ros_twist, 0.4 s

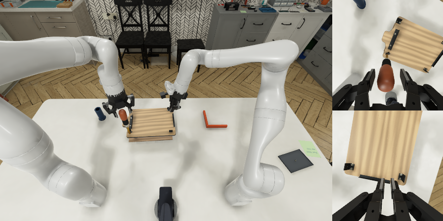R 483 -40 914, -7 25 -97, 97 25 0, 14. L 363 200 1029, 0 0 -100, 42 -91 0, 56. Camera -84 -1 1581, 63 -1 -77, -1 -100 0

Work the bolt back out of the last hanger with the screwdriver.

right_twist: {linear: {x: -0.032, y: -0.007, z: 0.045}, angular: {x: -0.08, y: -0.10, z: 0.62}}
right_gripper: {position: 0.018}
left_twist: {linear: {x: -0.006, y: -0.001, z: -0.005}, angular: {x: 0.00, y: 0.00, z: -0.19}}
left_gripper: {position: 0.056}
